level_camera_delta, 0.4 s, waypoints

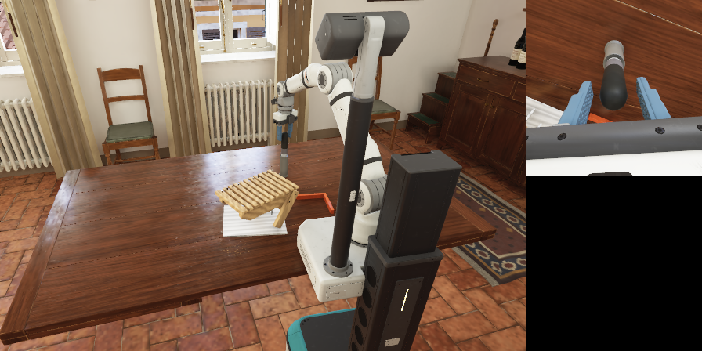R 97 666 1500, -1 100 0, 78 0 63, 52. Base. Camera 874, 0 50 86, 100 0 0

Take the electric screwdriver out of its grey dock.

R499548501500500500500 B500500500
